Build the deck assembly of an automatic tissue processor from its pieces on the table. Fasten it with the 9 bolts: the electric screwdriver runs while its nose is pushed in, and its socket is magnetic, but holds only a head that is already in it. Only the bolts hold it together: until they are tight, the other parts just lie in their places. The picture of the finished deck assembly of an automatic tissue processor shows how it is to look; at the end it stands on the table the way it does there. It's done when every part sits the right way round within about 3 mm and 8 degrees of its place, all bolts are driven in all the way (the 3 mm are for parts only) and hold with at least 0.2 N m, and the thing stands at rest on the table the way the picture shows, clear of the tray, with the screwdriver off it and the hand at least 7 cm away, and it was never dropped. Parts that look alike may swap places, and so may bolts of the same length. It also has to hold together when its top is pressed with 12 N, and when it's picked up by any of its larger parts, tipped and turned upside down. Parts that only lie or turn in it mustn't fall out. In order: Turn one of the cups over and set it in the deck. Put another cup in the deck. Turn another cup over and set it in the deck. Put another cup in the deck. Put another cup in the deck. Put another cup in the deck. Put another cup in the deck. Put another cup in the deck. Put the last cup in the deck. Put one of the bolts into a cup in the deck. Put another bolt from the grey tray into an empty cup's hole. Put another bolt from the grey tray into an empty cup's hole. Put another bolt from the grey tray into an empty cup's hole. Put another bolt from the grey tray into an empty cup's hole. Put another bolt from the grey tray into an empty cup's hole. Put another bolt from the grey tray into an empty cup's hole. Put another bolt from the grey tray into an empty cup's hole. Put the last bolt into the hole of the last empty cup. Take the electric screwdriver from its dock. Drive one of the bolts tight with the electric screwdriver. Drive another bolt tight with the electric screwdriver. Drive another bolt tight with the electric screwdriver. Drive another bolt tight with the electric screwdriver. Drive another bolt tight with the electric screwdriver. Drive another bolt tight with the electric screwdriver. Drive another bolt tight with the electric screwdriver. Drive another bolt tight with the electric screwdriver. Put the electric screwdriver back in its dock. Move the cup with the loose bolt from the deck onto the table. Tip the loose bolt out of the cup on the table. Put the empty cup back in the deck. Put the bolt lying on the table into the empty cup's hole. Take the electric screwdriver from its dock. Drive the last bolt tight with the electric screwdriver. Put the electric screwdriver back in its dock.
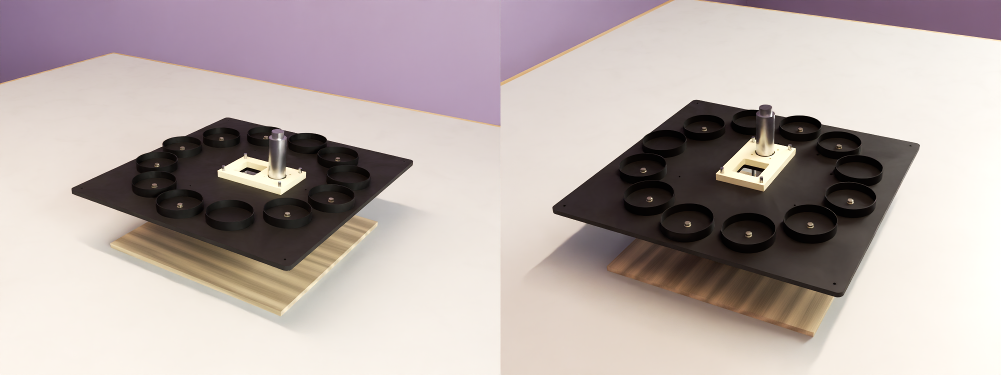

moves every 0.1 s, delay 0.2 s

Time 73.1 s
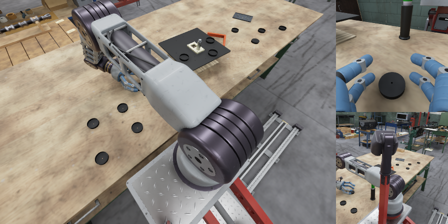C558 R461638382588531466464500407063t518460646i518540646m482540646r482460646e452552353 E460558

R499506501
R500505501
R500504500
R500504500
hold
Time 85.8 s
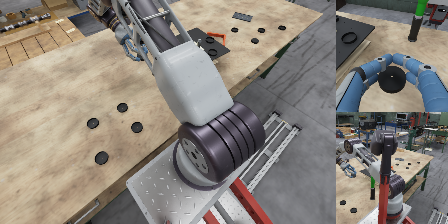C558 R470608404568561459448500414000t518496646i518508647m482532646r482468646e472525359 E460558

R519498540511508515500
R519500539512509515500
R518501539513509515500
R516503539513509514500
R516505538513509513500
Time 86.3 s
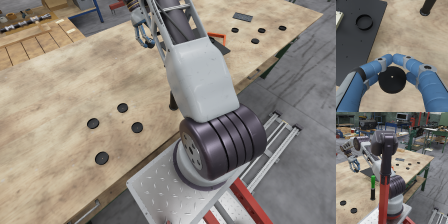C558 R480607426541584465435500424000t518496646i518508647m482532646r482468646e487522366 E460558

R516507538514509513500
R517507538514509513500
R516513539514509512500
R515521538514508511500
R512524530512506508500
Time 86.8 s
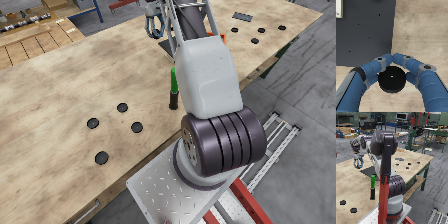C558 R488610447514598483423499436000t518496646i518508647m482532646r482468646e501522370 E460558

R508520520509504506500
R503513510505503503500
hold
hold
R500500500
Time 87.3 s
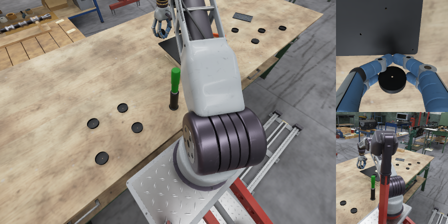C558 R493620461500600500417500445000t518496646i518508647m482532646r482468646e508526373 E460558

hold
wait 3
R500500499
R503499494
R505499489
R507499487500499500500
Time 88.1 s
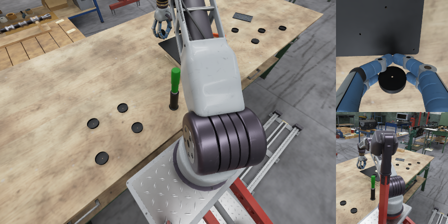C558 R493620461500600500417500445000t518496646i518508647m482532646r482468646e508526373 E460558

R508500487
R508500489
R506500490
R506501490
R507501490
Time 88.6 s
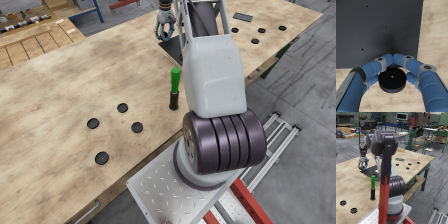C558 R497620455500600500417500444000t518496646i518508647m482532646r482468646e509518370 E460558

R507503490
R506503490
R505504491
R505503492
R503502495
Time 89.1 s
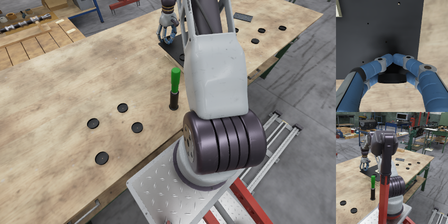C558 R500621449500600500417500444000t518496646i518508647m482531646r482470646e511513367 E460558

hold
hold
hold
hold
R501500500t500505498i500493497m500494499r500506499
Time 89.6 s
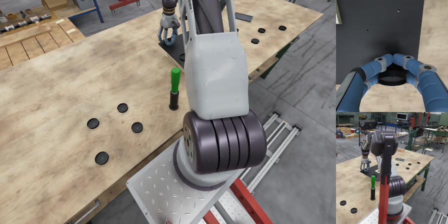C558 R501622448500600500417500444000t518496646i518508647m482531646r482470646e512512366 E460558

R501501500t500509496i500488494m500489498r500511498
R502502499t500510496i500487494m500488498r500512498
R501502499t500509496i500487494
R501501500
R500502500r500511497
R500502500
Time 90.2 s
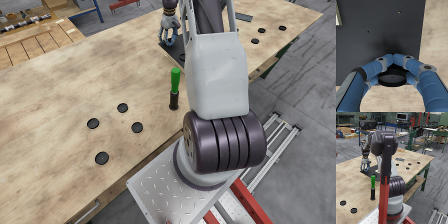C558 R502623447500600500417500444000t518497646i518508646m482529646r482471646e512512367 E460558

R500502500
hold
hold
R500500500
hold
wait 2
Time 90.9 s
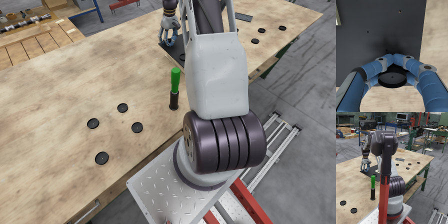C558 R502623447500600500417500444000t518497646i518508646m482530646r482471646e512512367 E460558

hold
Rt500506497i500489495r500510498
Rt500494499i500502498m500494499r500506499
Rt500479500i500517500m500499500r500500501
Rt500475501i500523501m500501501r500498501
Rt500479501
Rm500501500r500498500
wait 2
